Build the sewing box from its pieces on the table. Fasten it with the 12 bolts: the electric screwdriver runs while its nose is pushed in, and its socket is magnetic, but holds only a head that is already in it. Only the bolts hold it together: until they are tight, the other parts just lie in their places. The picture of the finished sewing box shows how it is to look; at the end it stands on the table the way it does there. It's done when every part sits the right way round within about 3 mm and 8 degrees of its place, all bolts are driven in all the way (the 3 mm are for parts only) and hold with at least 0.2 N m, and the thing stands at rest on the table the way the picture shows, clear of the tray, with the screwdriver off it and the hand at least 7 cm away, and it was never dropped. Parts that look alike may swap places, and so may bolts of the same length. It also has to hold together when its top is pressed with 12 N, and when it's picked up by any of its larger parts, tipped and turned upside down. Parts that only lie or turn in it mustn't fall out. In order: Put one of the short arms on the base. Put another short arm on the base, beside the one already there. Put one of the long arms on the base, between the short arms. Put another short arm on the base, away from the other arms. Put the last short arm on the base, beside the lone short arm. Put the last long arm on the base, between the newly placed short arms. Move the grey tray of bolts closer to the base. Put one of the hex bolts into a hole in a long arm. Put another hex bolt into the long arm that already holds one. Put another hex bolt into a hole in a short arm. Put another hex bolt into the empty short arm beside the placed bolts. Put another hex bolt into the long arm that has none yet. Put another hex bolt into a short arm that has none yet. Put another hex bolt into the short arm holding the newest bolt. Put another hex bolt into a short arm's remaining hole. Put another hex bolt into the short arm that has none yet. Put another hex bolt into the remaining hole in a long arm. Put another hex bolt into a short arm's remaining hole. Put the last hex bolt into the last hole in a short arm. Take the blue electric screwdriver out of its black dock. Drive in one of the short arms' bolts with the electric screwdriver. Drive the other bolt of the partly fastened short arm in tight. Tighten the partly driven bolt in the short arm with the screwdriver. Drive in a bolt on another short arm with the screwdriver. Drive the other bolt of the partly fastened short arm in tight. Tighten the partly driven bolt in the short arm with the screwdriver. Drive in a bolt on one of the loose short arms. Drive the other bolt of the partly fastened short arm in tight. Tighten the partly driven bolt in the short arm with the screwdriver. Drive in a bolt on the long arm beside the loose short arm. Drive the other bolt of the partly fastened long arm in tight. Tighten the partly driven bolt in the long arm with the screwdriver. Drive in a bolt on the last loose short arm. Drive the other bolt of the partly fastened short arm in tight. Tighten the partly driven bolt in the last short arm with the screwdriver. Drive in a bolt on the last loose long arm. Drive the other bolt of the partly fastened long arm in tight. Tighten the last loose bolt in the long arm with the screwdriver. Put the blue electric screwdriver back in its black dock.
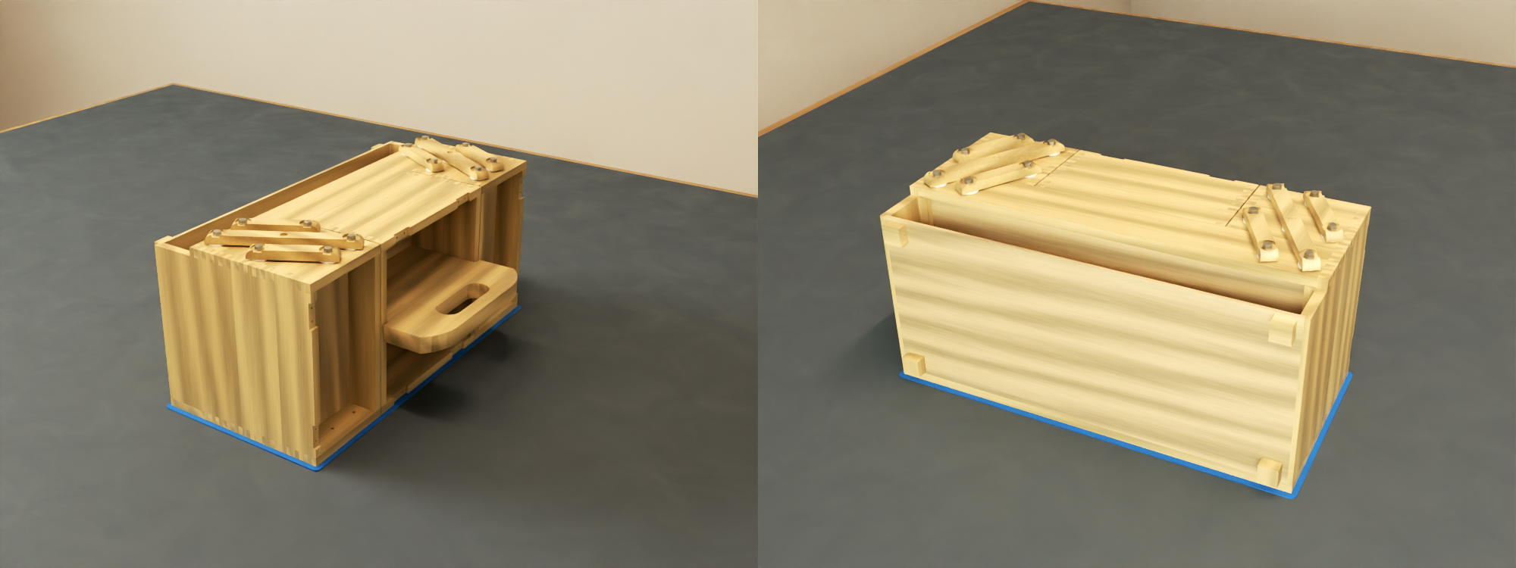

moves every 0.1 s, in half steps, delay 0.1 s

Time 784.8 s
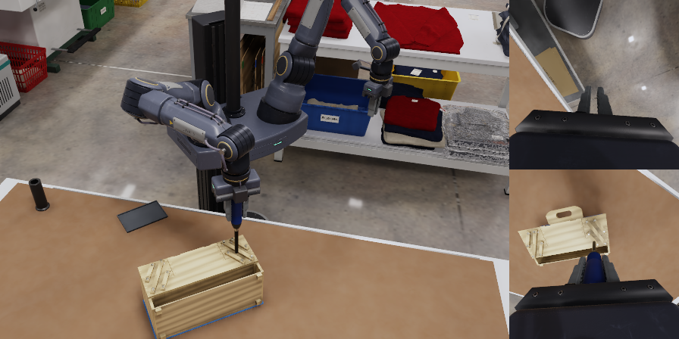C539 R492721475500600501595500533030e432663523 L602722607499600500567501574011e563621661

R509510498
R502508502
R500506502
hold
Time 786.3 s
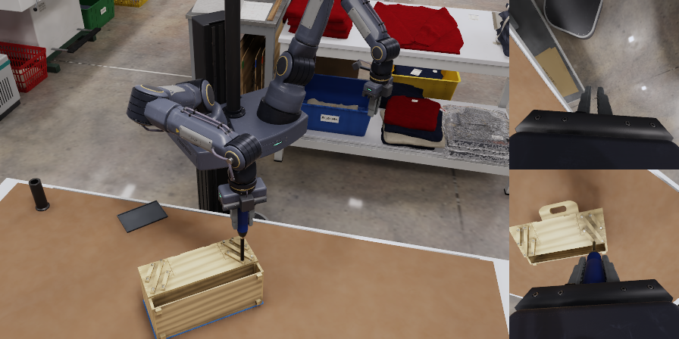C539 R494726474500600500595500533030e432665521 L602722607499600500567501574011e563622661

hold
hold
hold
hold
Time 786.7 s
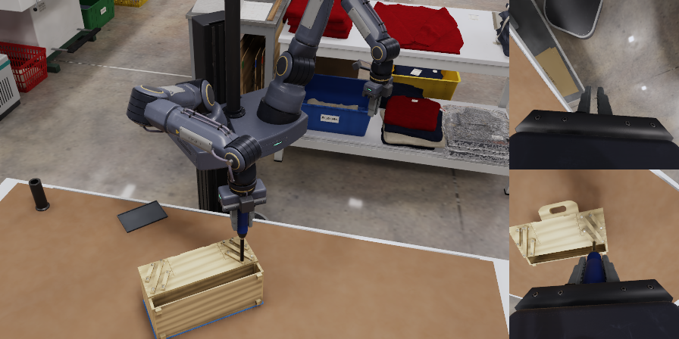C539 R494727474500600500595500533030e432666521 L602722607499600500567501574011e563622661

R497508504
hold
R498508502
hold
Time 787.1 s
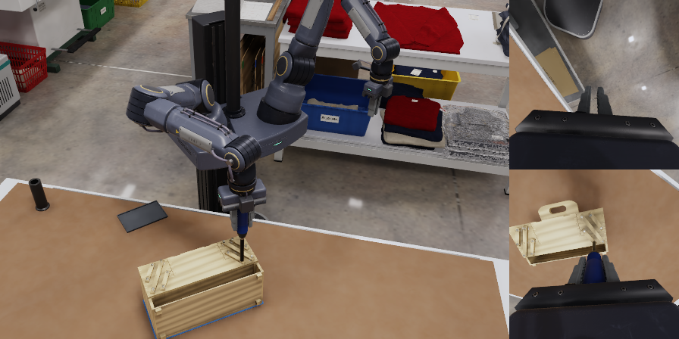C539 R494727474500600500595500533030e432665522 L602722607499600500567501574011e563622661

hold
hold
R497508504
hold
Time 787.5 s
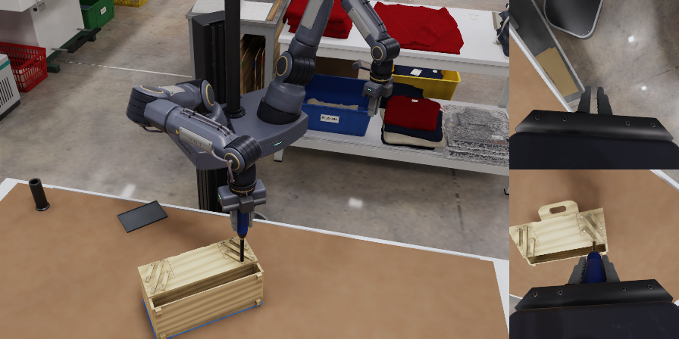C539 R494727474500600500595500533030e432666521 L602722607499600500567501574011e563622661

R498510502
hold
hold
hold
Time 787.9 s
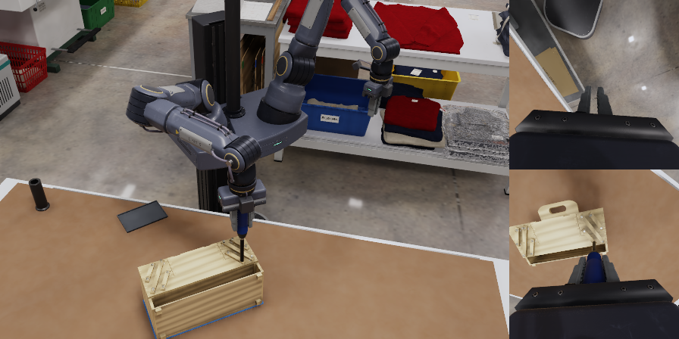C539 R494727474500600500594500533030e432666521 L602722607499600500567501574011e563622661

hold
R500510502
hold
hold
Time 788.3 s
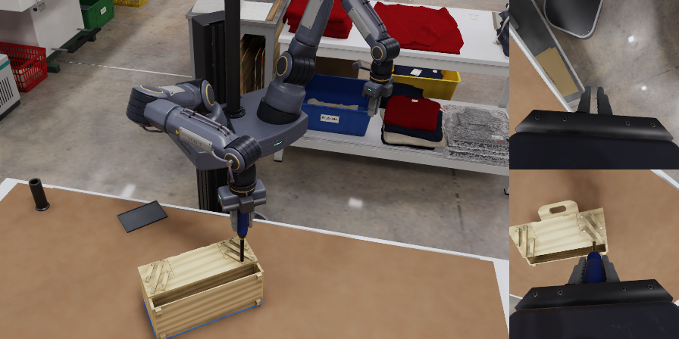C539 R494727474500600500595500533030e432666521 L602722607499600500567501574011e563622661

hold
hold
hold
hold
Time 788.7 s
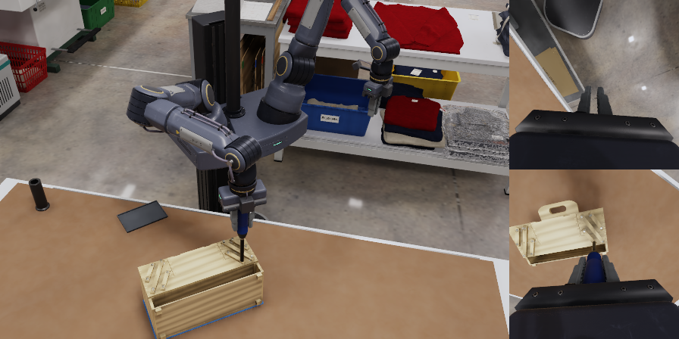C539 R494727474500600500595500533030e432666521 L602722607499600500567501574011e563622661

hold
hold
hold
hold
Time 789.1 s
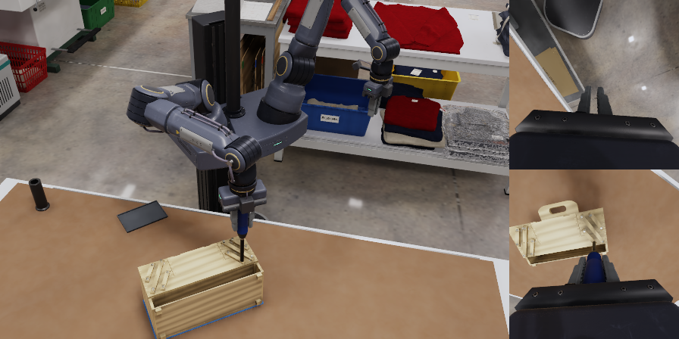C539 R494727474499600500595500533030e432666521 L602722607499600500567501574011e563622661

hold
hold
hold
hold
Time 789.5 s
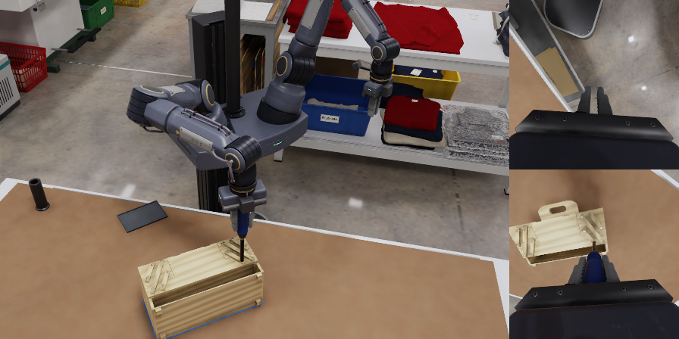C539 R494727474499600500595500533030e432666521 L602722607499600500567501574011e563622661

hold
hold
hold
hold
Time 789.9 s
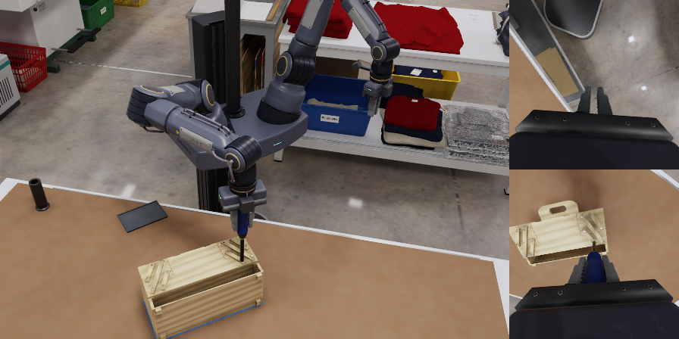C539 R494727474499600500595500533030e432666521 L602722607499600500567501574011e563622661

hold
hold
hold
hold
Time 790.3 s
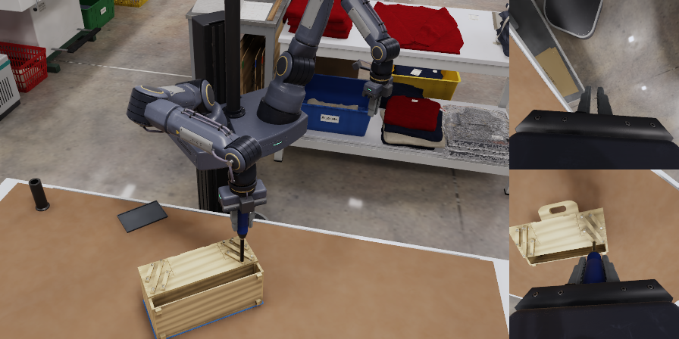C539 R494727474499600500595500533030e432666521 L602722607499600500567501574011e563622661

hold
hold
hold
hold
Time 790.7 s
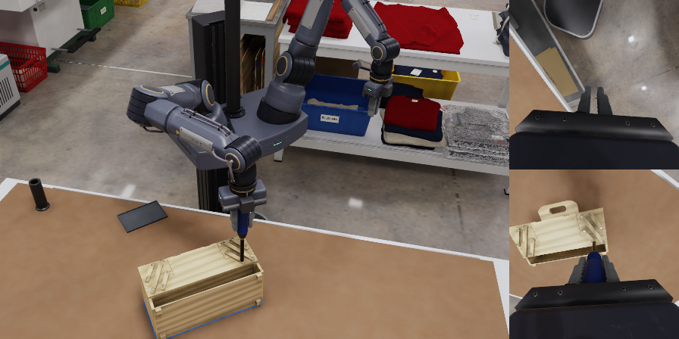C539 R494727474499600500595500533030e432666521 L602722607499600500567501574011e563622661

hold
hold
hold
hold
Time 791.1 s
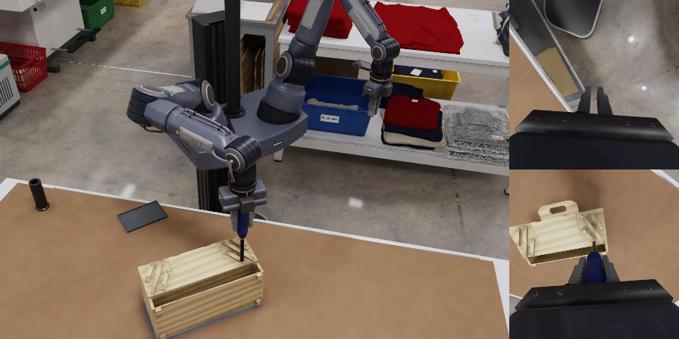C539 R494727474499600500595500533030e432666521 L602722607499600500567501574011e563622661

hold
hold
hold
hold
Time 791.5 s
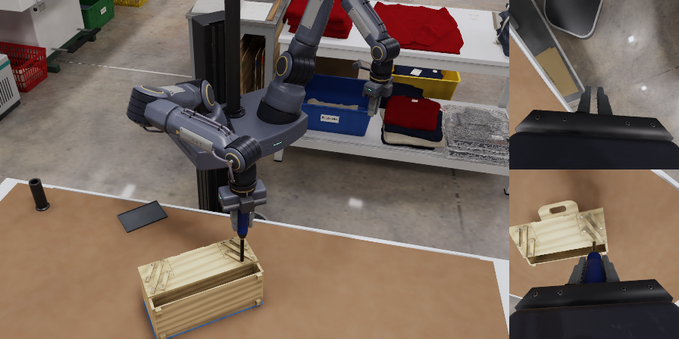C539 R494727474499600500595500533030e432666521 L602722607499600500567501574011e563622661

hold
hold
hold
hold
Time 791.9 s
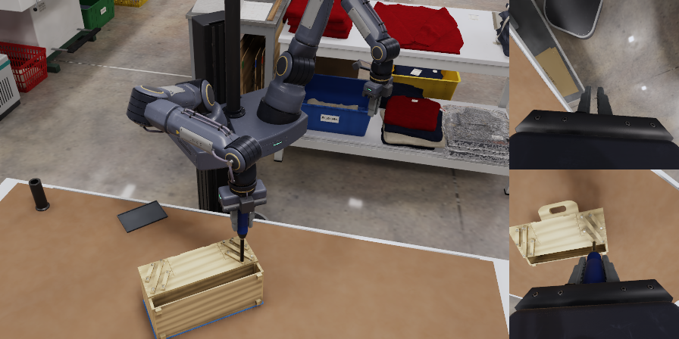C539 R494727474499600500595500533030e432666521 L602722607499600500567501574011e563622661

R498508502
hold
R498504502
R498498502
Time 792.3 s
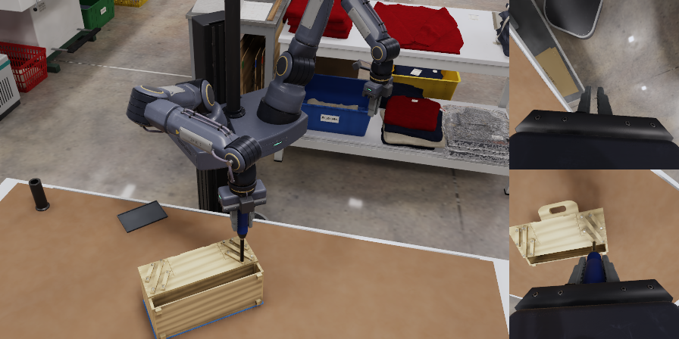C539 R494727474500600500595500533030e432666521 L602722607499600500567501574011e563622661

R500492502
R500488502
R500480502
R499470504500500498500
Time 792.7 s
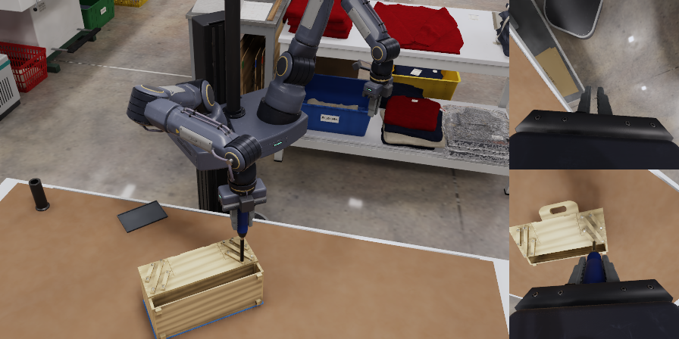C539 R494726474500600501595500533030e432665522 L602722607499600500567501574011e563622661

R499472506502500490500
R497484508504500480500
R494496509504500476500e456514506
R496502509502500476500
